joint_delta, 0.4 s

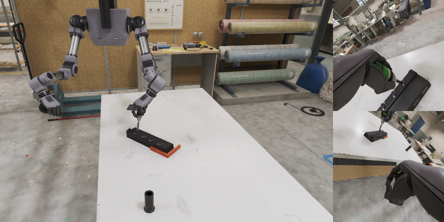R joints 28 6 74 38 -84 -60, 580 -230 145, 0 0 -100, 50 87 0, 0, tips 15 41 108, 21 50 110, 5 43 70, -11 41 62, -27 38 56. L joints 34 15 68 50 -86 -57, 600 283 184, -4 -10 -99, -56 82 -6, 27, tips 14 -25 124, 22 -67 125, 5 -67 125, -12 -43 56, -28 -40 51. Torso joints 563. Base. Camera 1828 466 831, -89 -1 -45, -3 100 2

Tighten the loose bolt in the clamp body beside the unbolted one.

R500500499500501500501t500502499i500498499m500501499r500500500l500500500 L511419509340486522485t502470490i500515496m499516494r500501500l500501501 B500500500
